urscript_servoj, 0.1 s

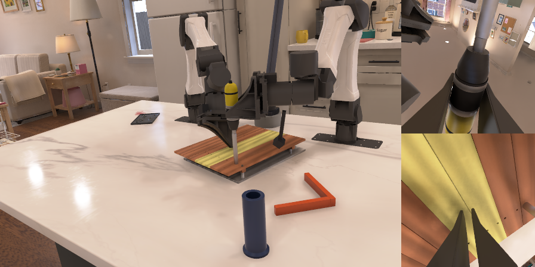R joints 49 23 95 36 96 75, 346 65 56, 36 25 -90, 39 84 39, 9. L joints 3 0 139 -50 29 1, 432 128 177, 43 -90 0, 90 43 -1, 32. Camera 1110 585 411, -73 -60 -32, -61 79 -10
servoj([0.8567, 0.4021, 1.6617, 0.6357, 1.6834, 1.3142]) # right
rq_move(223) # right
servoj([0.0606, 0.0059, 2.4328, -0.8707, 0.5027, 0.0121]) # left
rq_move(147) # left

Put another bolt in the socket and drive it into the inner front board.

servoj([0.0593, 0.0016, 2.4316, -0.8706, 0.5013, 0.0163]) # left
rq_move(165) # left
